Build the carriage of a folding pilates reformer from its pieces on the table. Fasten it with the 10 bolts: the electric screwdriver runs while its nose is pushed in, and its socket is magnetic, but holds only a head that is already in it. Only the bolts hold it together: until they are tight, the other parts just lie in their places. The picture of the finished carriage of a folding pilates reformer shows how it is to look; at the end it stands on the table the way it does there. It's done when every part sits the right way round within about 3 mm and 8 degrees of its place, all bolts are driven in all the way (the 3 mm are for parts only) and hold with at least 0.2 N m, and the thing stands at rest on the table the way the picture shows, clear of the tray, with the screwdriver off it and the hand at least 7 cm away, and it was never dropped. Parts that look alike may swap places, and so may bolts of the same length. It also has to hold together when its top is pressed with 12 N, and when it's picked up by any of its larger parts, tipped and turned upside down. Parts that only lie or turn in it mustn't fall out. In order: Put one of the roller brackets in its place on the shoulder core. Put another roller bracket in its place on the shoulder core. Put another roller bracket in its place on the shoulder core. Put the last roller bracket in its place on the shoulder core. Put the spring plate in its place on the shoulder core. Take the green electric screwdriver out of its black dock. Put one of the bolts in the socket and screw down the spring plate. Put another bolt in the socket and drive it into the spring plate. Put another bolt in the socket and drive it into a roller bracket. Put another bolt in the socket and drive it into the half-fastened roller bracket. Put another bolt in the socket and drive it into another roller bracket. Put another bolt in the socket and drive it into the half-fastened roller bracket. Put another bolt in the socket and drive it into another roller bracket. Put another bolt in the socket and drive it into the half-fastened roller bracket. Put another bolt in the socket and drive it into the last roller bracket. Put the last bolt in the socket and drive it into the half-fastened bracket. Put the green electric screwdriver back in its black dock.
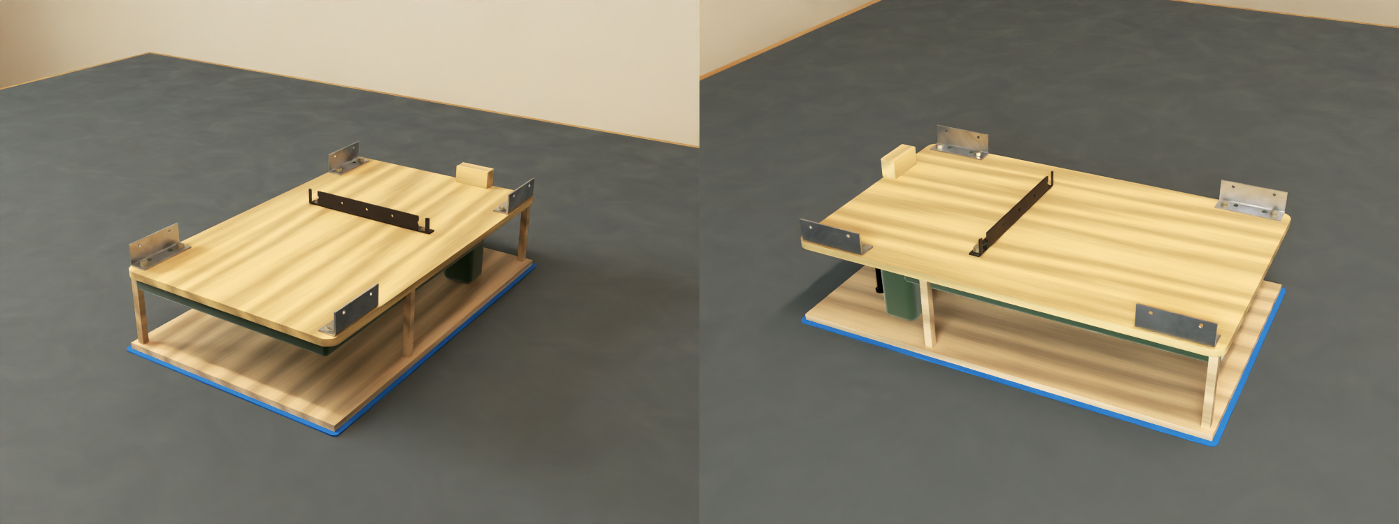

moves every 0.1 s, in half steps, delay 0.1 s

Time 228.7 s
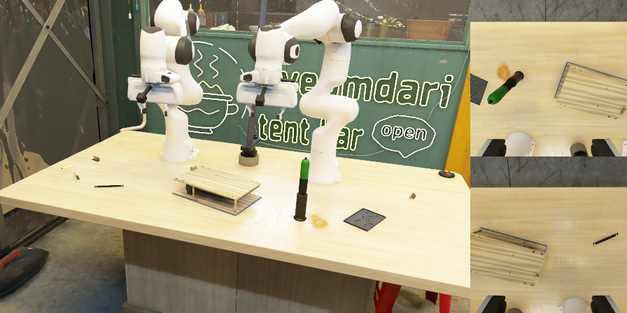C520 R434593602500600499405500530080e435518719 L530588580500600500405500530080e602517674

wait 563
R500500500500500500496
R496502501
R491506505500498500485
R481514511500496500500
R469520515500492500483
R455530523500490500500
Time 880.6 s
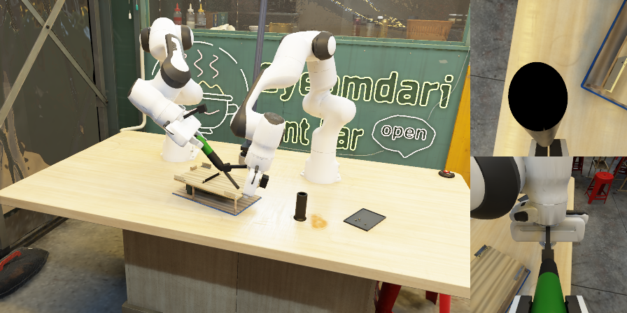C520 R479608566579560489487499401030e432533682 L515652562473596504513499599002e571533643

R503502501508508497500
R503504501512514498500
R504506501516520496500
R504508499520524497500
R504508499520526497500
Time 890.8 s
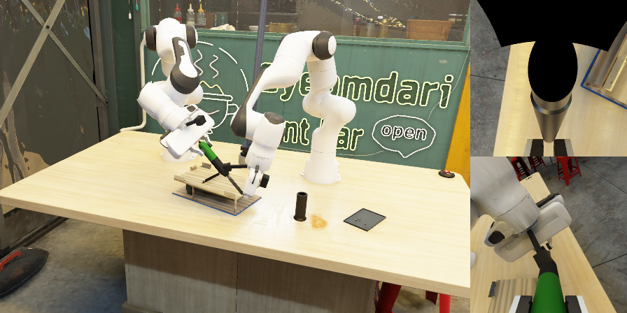C520 R482613566575562477448536422030e436531684 L516652561474596504513499599009e572533643

R476492534502500510500 L542488500501492497500
R468490546503500514500 L560488502502490495500
R462486560503502520500 L574488505504486494500
R460488572504502524500 L585490506506480494500
R458490583505500526500 L596492506507476491500
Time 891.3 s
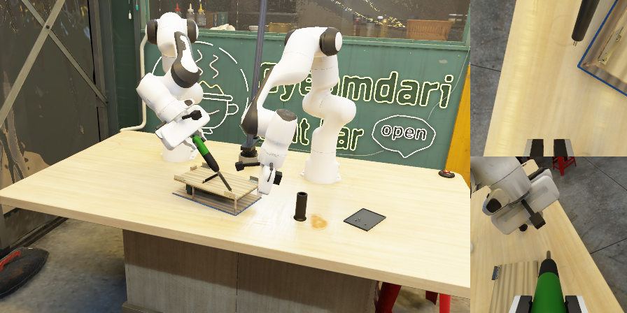C520 R475611576567570477443530424030e437525694 L529649562476597504505497600009e578529645

R455492588506500528500 L603496508507476489500
R455490588506502528500 L606494506507474489500
R452488585506502530500 L605496507507474489500
R452488585506502530500 L604500505507474489500
R457490586506500530500 L600504506506474487500
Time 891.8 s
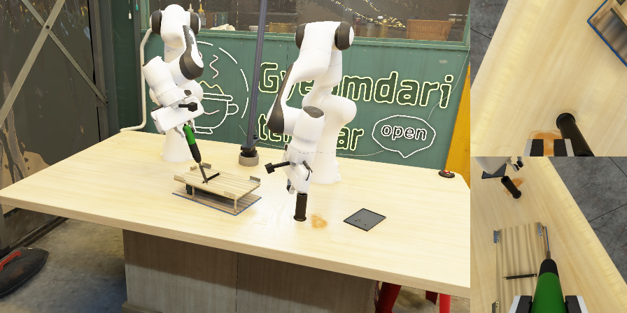C520 R463609599547586479435517426030e437518717 L556648564483598505482492598009e589524649

R458492583506500528500 L599508509504474488500
R460492578505502526500 L598512512505474490500
R467496567506502521500 L600516511505474490500
R475500554504500518500 L601522508504474488500
R482504538503500514500 L599528509502474489500e500504487
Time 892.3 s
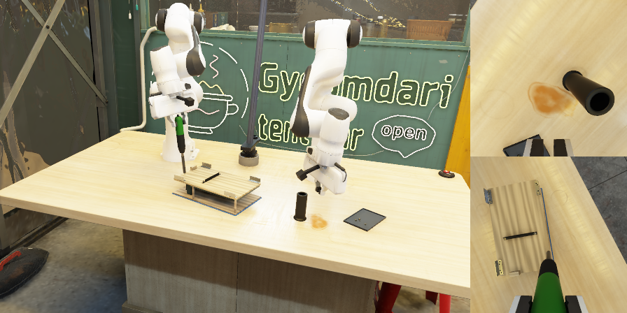C520 R452607619525595482431504428030e439517739 L582650566491599506458490590009e596522651

R488504526502500510500 L598532507502472489500
R492504513 L599532509502472487500
R496502506 L598532507502474487500
R498500501 L593532509500476489500
L586534507500478489500
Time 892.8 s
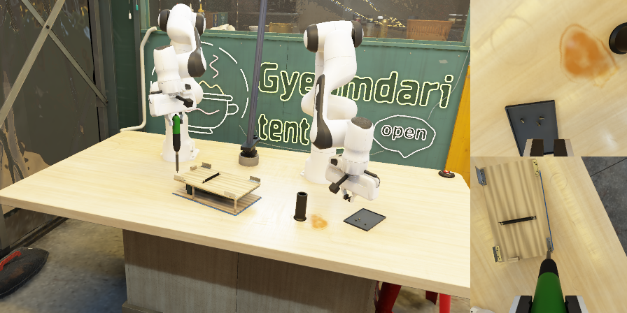C520 R449609626518597483431500428030e441518745 L608658569500600508436494576009e596524645

L571534508501480491500
R500498500501500502500 L554534504499484492500
L537532502500490494500
L522530501499494496500
L510522498
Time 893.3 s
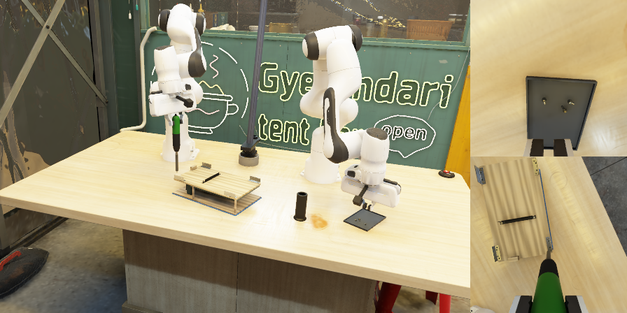C520 R449609625517597483431500428030e441518745 L625667571506599509424499565009e593529636

L504514499500500500500
hold
hold
hold
hold
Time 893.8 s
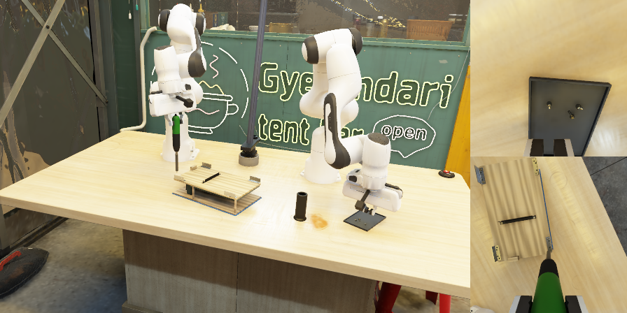C520 R449609625517597483431500428030e441518745 L627670570506599509423499564009e592531633

hold
hold
hold
hold
hold
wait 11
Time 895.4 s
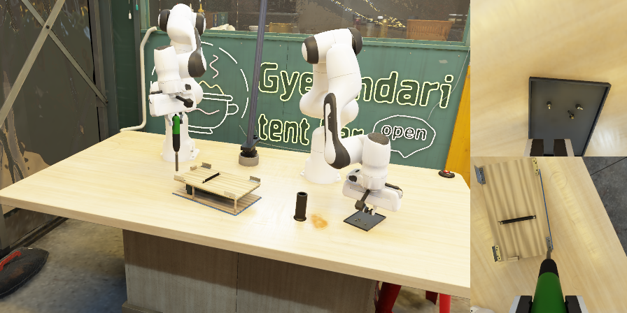C520 R449609625517597483431500428030e441518745 L627670570506599509423499564009e592531633

hold
hold
hold
hold
hold
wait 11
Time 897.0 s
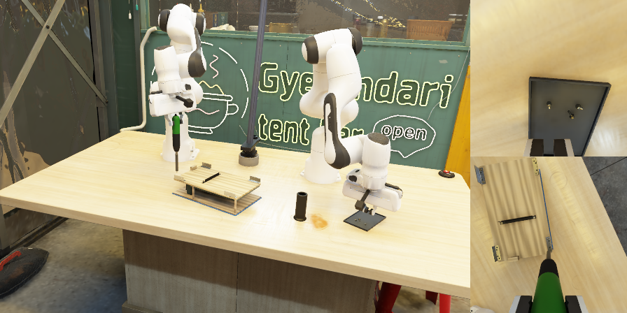C520 R449609625517597483431500428030e441518745 L627670570506599509423499564009e592531633

hold
hold
hold
hold
hold
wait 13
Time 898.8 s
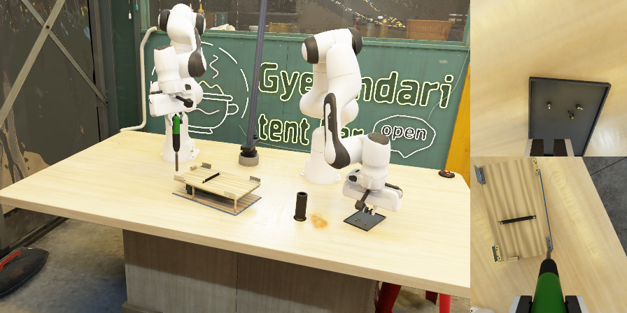C520 R449609625517597483431500428030e441518745 L627670570506599509423499564009e592531633

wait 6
R500500500 L500504500500498500500
R500504500 L498512501500494500500
R500508500 L498524501500492500500
R500514500 L498534501500488500500
R500518500 L499536503500488500500
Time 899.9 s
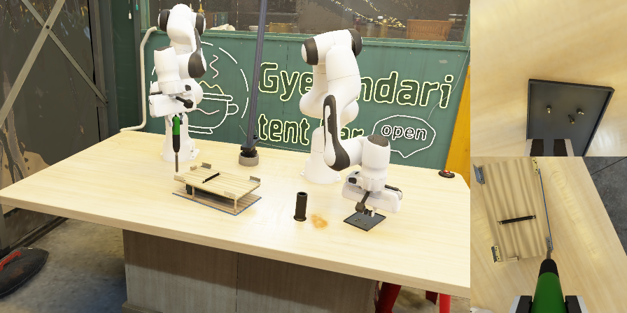C520 R449610625517597483431500428030e441518744 L627673570506599509421499561009e592533630

R497516499 L499530503
R497510497 L498522501500498500500
R499506496 L500512500
R499504498 L500506500
R500502500 L500504500
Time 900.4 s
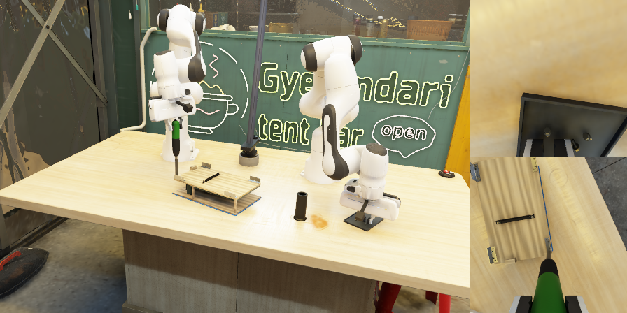C520 R448614625517597483431500428030e440518742 L626680571506599509418499557009e591537625

R500502500
R500504500 L500502500
R500504500 L500502500
R500502500
R500500500 L500502500
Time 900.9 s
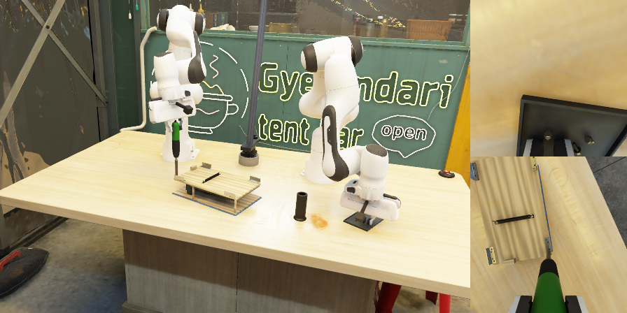C520 R448615625517597483431500428030e440518741 L626680571506599509418499557009e591538624

hold
hold
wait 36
L500500500500500500491
R501498502
R503500503
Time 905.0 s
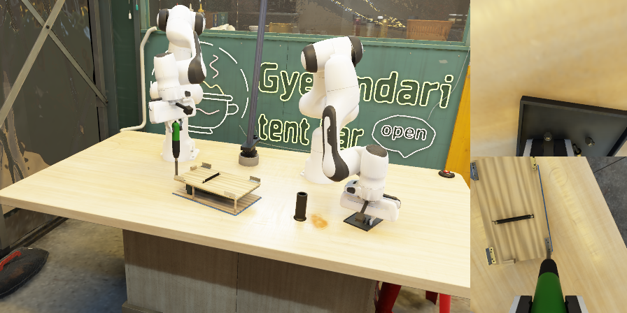C520 R448615625517597483431500428030e440518741 L626681571505599509418499557008e591538624

R504500505
R503500503
R499502498
R496500495
R494500494 L500498500
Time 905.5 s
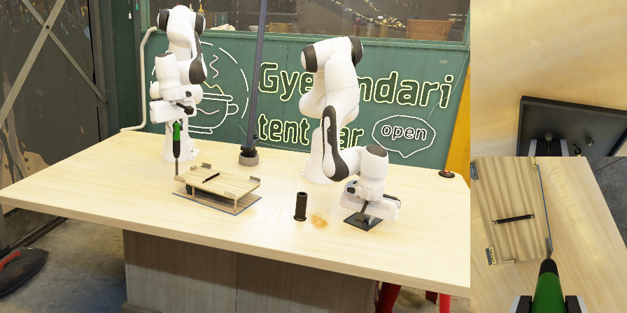C520 R449615625516597483431499428030e441518741 L626681571505599509418499557002e591538624

R494500494 L500494500
R497500499 L497486497
R503500503 L490480495499502503500
R506502506 L476474487499508504500
R506502506 L463472481500512506500e493484522
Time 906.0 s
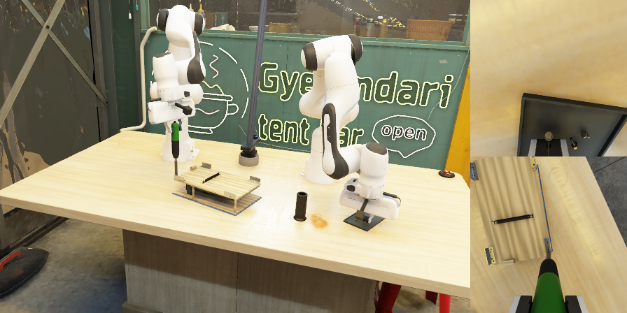C520 R448615624517597484431500428030e440518740 L625678570505599509418499557002e591536626

R501502502 L448468474501516508500
R497502497 L435468468500518511500
R494502494 L424472461498522513500
L415476458499526515500
R499502498 L409478459498526518500
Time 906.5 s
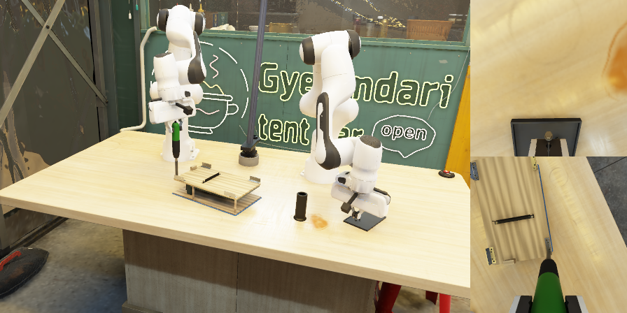C520 R448615625517597484431500427030e440518740 L611670563498600508428493569002e590532631

R503502503 L409478459498526518500
R503504503 L409478459495526517500
L409476460495526517500
R500506500 L410478469495526517500
L412478479493526517500
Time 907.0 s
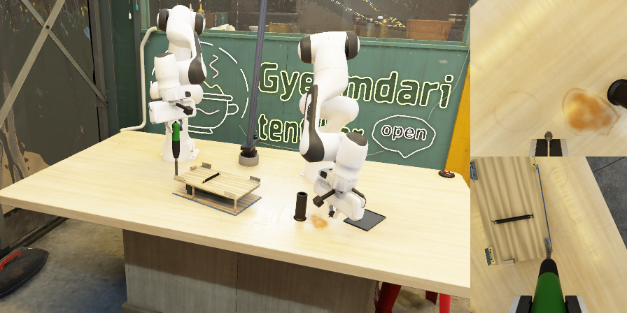C520 R449615625517597483431499428030e440518740 L587664552485599508449486585002e589533632

R500508500 L410480488493524517500
L409478497493524517500
R500508500 L406478511493526515500e486494514
R500510500 L404478522491526516500
L404478528491524516500
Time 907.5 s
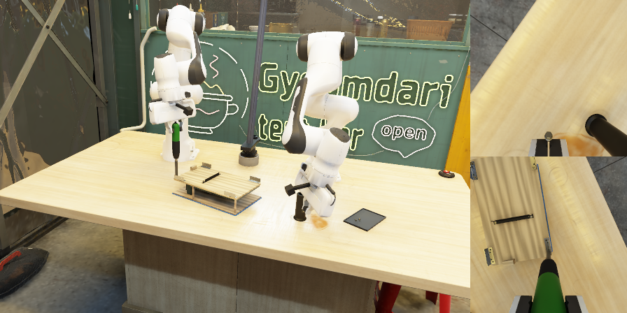C520 R448616625517597483431500428030e440517740 L563659549473596507473485595002e587532633

L406478530491524516500
L406476530491526516500
R500508500 L406474528491524516500
L410480526491522516500
R500508500 L413488523490520514500
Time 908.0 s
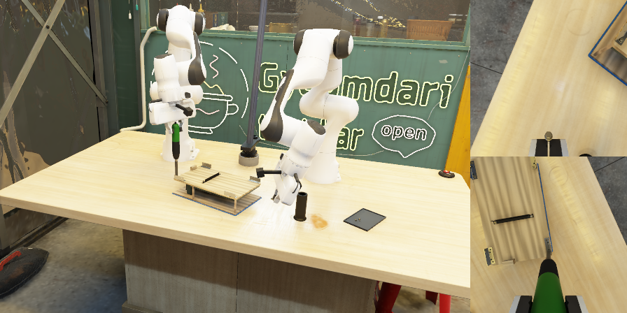C520 R448616625517597484431500428030e440517740 L537652557461592507498492600002e584530638

L424496519493516511500
R501508502 L435500515495512508500
L453504511496508508500
L465506508498506505500
R500508500 L477506502
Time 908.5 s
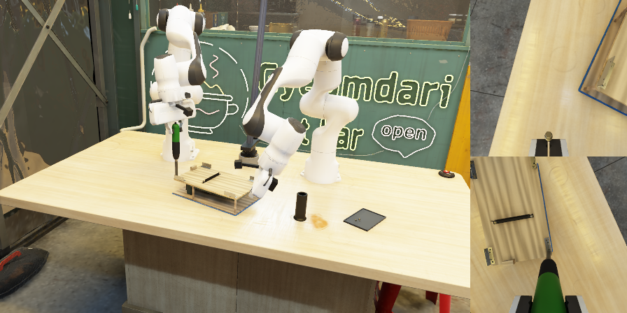C520 R448617625517597483431500428030e440517740 L519651561454589507511498599002e581531638

R500510500 L485506501
L496506499
hold
hold
hold
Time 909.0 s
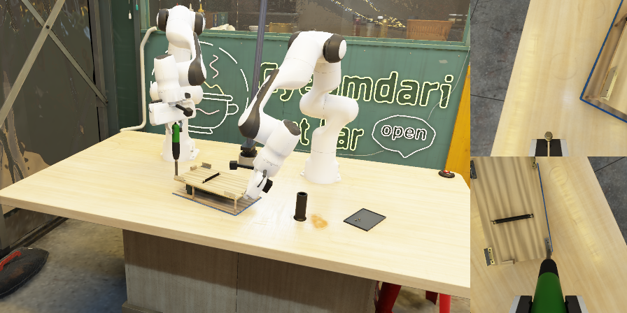C520 R448617625517597484431500428030e440517739 L515653562453588507513499599002e579533637

hold
hold
R500510500
hold
hold
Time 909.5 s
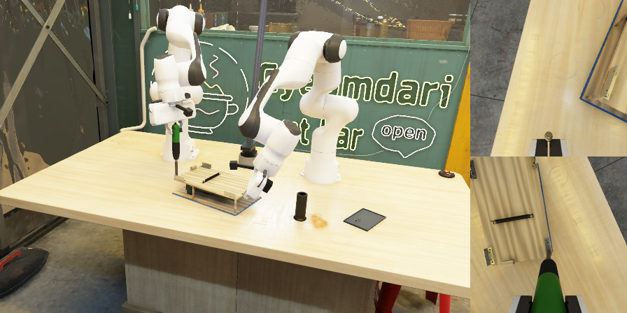C520 R448617625517597484431500428030e440517739 L515652562453588507513499599002e579533637

hold
hold
hold
hold
hold
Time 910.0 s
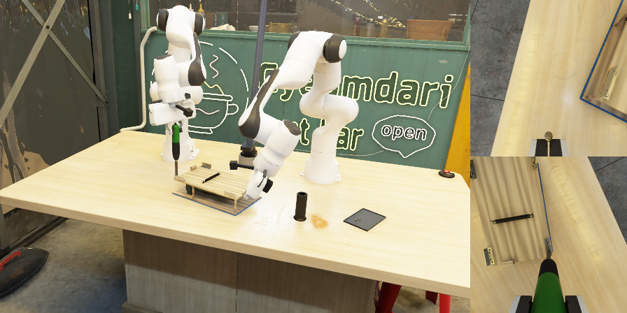C520 R448617625517597484431500428030e440517739 L515652562453588507513499599002e579533637

hold
hold
hold
hold
hold
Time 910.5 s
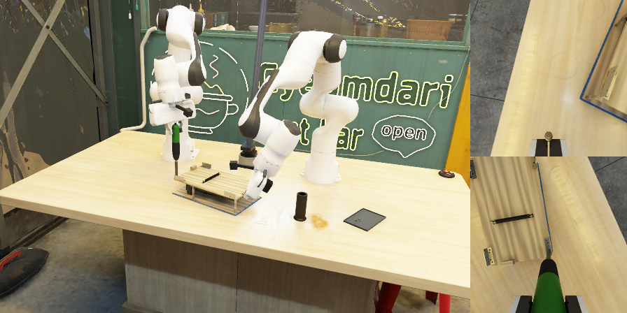C520 R448617625517597484431500428030e440517739 L515652562453588507513499599002e579533637

hold
hold
hold
hold
hold
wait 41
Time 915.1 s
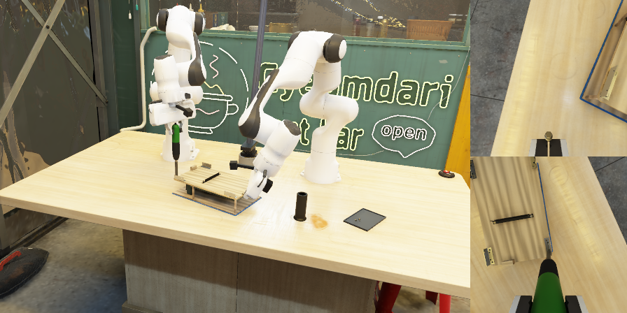C520 R448617625517597484431500428030e440517739 L515652562453588507513499599002e579533637

hold
hold
hold
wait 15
R500504500
R501500502
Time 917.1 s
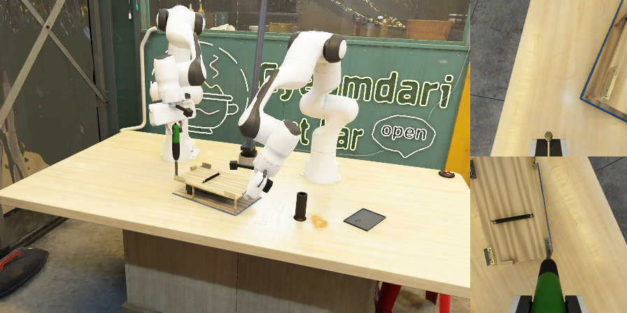C520 R448617625517597484431500428030e440517739 L515652562453588507513499599002e579533637

R501498502
R503490501
R504478501
R506468494501498496500
R505464485499496492500
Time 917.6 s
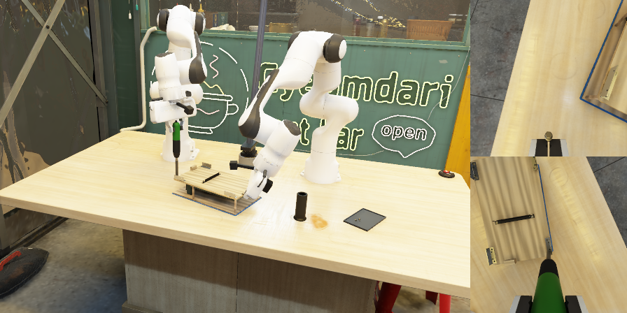C520 R449614625517597483431500427030e440518741 L515652562453588507513499599002e579533637

R510470475498492490500
R517472464496488489500
R523478451496484484500
R528484441495480481500
R532492431494478477500
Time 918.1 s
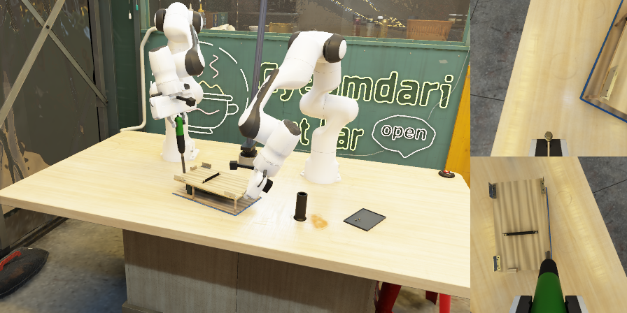C520 R453607616530594484440506420030e438517736 L515652562453588507513499599002e579533637

R535496426491478476500
R534498422491478476500
R534496422489478474500
R534494422487478475500
R534494422487480475500
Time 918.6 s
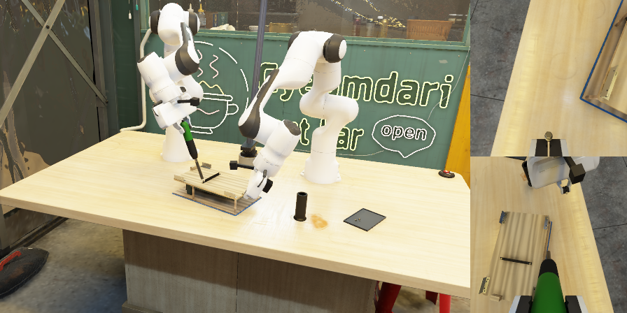C520 R463606596552584486460510409030e436518715 L515652562453588507513499599002e579533637

R532496425486480473500
R533496426486482473500
R534498428484484474500
R534500435486484478500
R529504445487488481500
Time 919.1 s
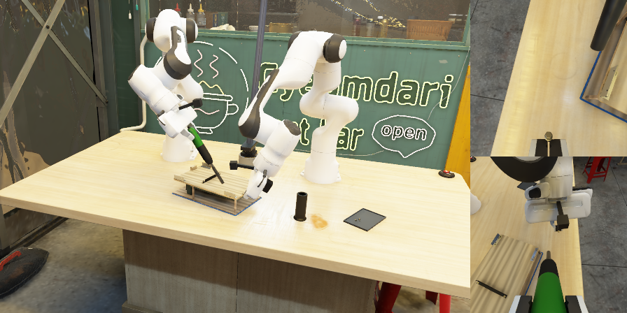C520 R472606576572569488480505402030e436525695 L515652562453588507513499599002e579533637

R528504454489490483500
R524508466493494488500
R520508480495496491500
R517504489
R511502494
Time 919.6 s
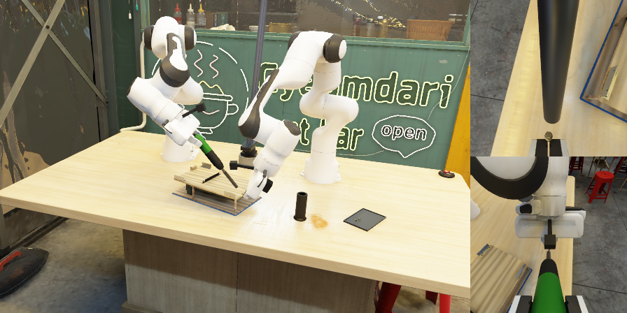C520 R478608567580560489487499401030e435532683 L515652562453588507513499599002e579533637

R506502498
hold
hold
hold
hold
hold
hold
hold
R500498500499500498500
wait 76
R501502502502502499500
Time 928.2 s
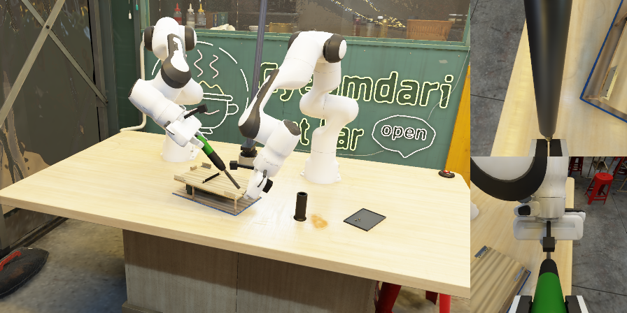C520 R479608567580559489487499401030e436533682 L515652562453588507513499599002e579533637

R503506501504504499500
R508512499506506498500
R510518498508508497500
R510516498506506498500
R506510500504504499500 L500498500
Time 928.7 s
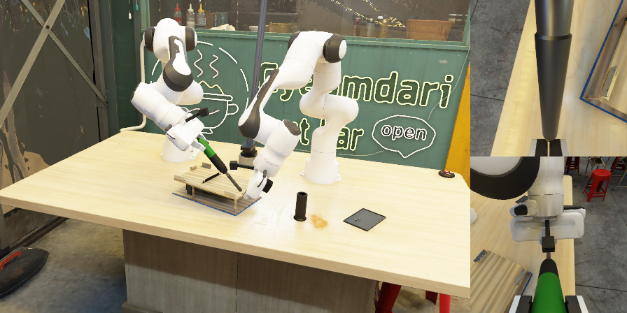C520 R481611567580559488482504402030e436533682 L515652562453588507513499599002e579533637

R504504499
R502502499
R501502497
R501502497
R502502499496496499500
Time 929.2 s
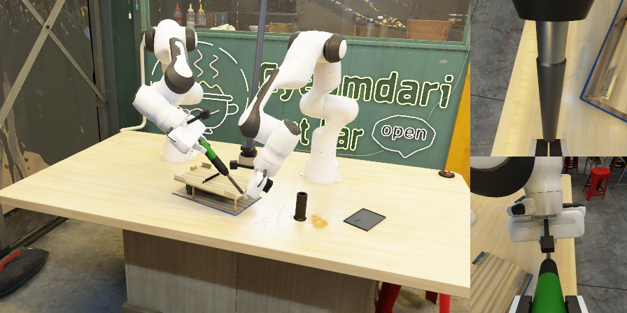C520 R482613566580559488481505402030e436534681 L515652562453588507513499599002e579533637

R503500501489490500500
hold
R501500502499500498500
R501500502508510497500
R500502500514516497500
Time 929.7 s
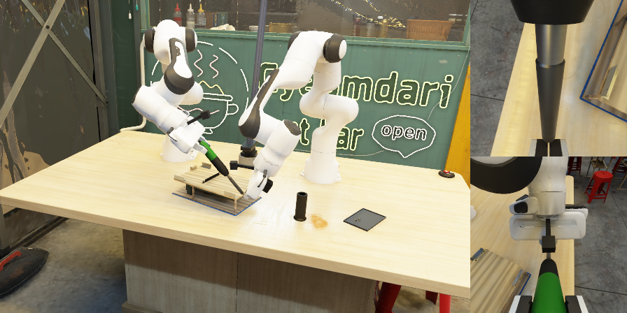C520 R482613566580559488484502401030e436534681 L515652562453588507513499599002e579533637

R501502497512514498500
R501500496508508497500
R503498497498498501500
R504496499492490501500
R503498501487486500500
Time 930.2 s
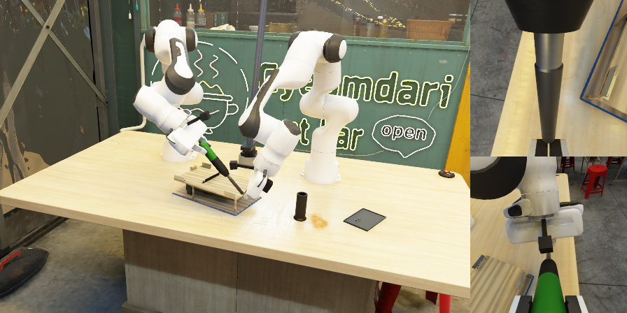C520 R483613566579559487479508403030e437534681 L515652562453588507513499599002e579533637

R501500502487486500500
R501502502
R500502500499502498500
R500502500508510497500
R501500497512516498500
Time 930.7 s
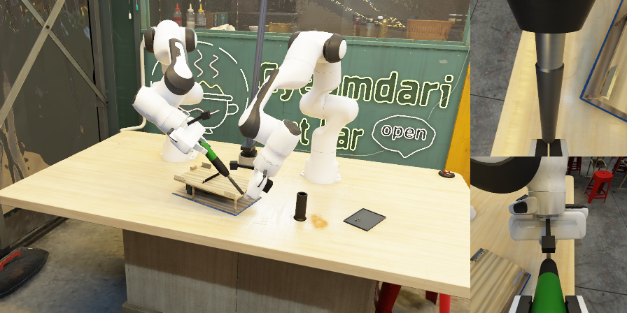C520 R482613566580559488484502401030e436534680 L515652562453588507513499599002e579533637

R504500499510514498500
R502500499506510498500
R502500499504506499500
R502498499502502499500
hold
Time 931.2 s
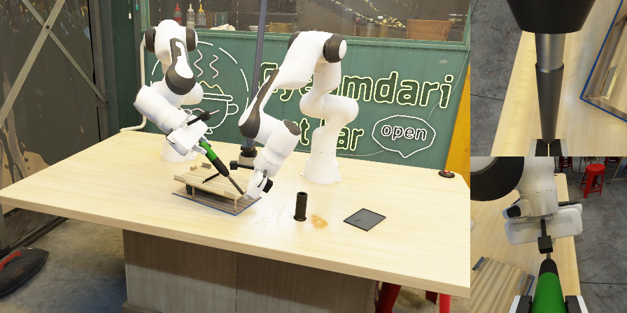C520 R483613566579559486475510404030e437534681 L515652562453588507513499599002e579533637

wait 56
L498500501500500500515
L498500501500500500508
hold
hold
hold
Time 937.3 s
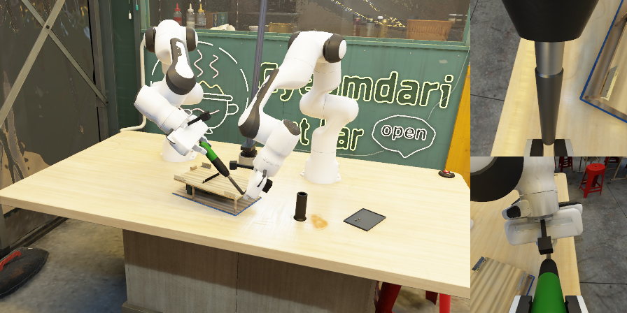C520 R483613566579559486475510404030e437534681 L515652562453588507513499599010e579533637

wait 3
L502500499
R496498501 L504498499
R491496505500500500500 L510494498
R486492514499500504500 L517492500
R482492526501500508500 L530490500499500498500
R476492539503500514500 L543490501499500496500
R468490554503500520500 L561488504499500492503
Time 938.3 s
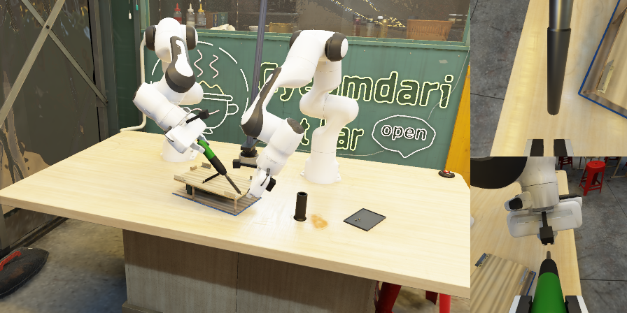C520 R480612569577562486475509404030e437531684 L519651562454588507513499599009e581531638

R468486569503500525500 L573488508498500490500
R466486582504500528500 L586488509498500488505
R464486589507500531500 L598490512499500485500
R460486591506500534500 L605494513499500485500
R460488591506500534500 L607496513498500484500
